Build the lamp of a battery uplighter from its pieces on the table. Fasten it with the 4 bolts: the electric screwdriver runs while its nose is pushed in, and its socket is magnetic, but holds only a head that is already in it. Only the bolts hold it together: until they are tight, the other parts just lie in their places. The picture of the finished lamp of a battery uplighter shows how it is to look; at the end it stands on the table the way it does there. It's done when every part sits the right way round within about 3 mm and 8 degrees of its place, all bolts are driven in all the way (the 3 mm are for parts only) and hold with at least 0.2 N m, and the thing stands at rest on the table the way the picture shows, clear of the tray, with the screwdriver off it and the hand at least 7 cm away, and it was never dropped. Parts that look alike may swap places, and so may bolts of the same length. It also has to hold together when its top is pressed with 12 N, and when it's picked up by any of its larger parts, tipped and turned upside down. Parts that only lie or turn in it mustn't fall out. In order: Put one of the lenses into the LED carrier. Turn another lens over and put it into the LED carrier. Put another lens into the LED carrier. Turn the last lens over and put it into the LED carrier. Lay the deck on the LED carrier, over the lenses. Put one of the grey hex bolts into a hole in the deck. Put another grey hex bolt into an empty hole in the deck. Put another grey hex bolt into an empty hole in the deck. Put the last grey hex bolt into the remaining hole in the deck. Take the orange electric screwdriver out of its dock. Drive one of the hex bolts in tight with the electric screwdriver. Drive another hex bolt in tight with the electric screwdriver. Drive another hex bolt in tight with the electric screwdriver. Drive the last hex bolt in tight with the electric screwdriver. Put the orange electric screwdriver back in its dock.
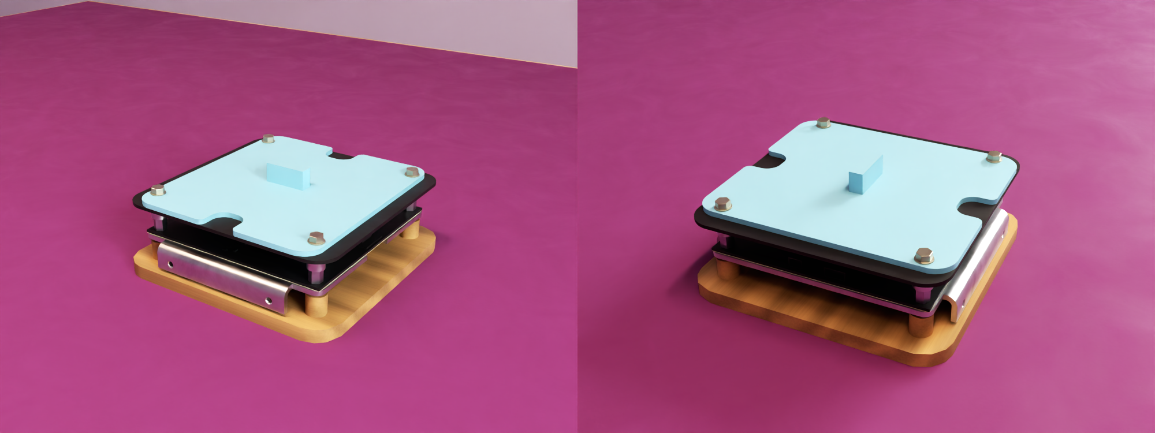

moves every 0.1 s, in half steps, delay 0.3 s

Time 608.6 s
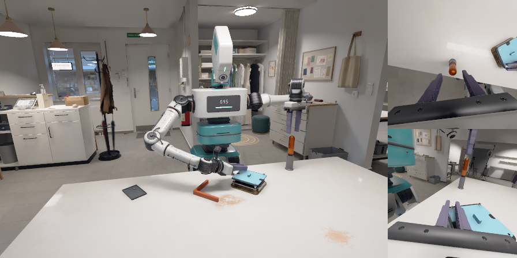C514 R569618508583527549550501414018e447576502 L642577534500600500414500449064e676535595

R479444497470492493504
R459460490461486491500e463456502
R440484488454482491500
R431498487451480490500
R426504487451478490500
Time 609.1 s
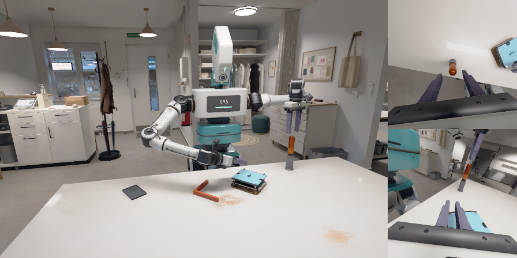C514 R566607507582533548555484418018e441567501 L642577534500600500414500449064e676535595

R428508486451476490500
R429510488453474492500
R429510488455474492500
R429506488455472492504
R429508488455470492500
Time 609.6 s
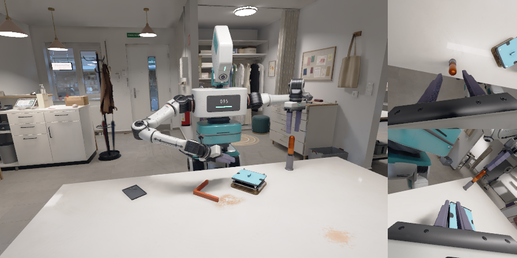C514 R547607503576547545565445447022e429560508 L642577534500600500414500449064e676535595

R432508488455470492500e469472526
R432508488456468494500
R431506487457468496503
R428504486459466495500
R428502486459464495500
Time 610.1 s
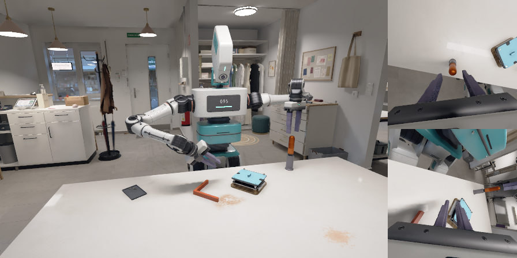C514 R528609500569560541568427494025e419553516 L642577534500600500414500449064e676535595

R428502486460464496500
R428502486461462498500
R431502487463462497505
R431502487463460497503
R429502488464460499500
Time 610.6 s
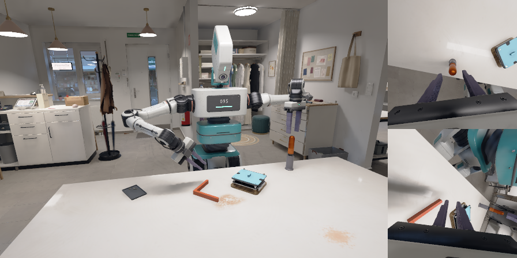C514 R508610496559573535558431543025e413547524 L642577534500600500414500449064e676535595

R427504489465458501504
R430506489467458499500
R431506487468456501500
R431506487471456502500
R428504486471456502500
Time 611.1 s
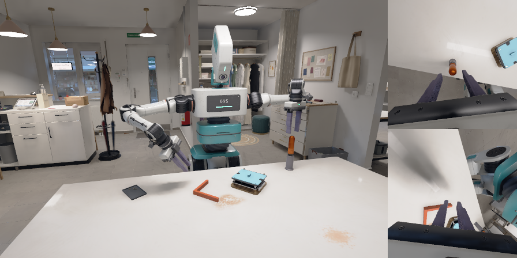C514 R488611493548583529532452582028e409542532 L642577534500600500414500449064e676535595

R428502486471454502500
R427502484472452504503
R428504483474452504500
R428508483475452506500
R429508485476452508500
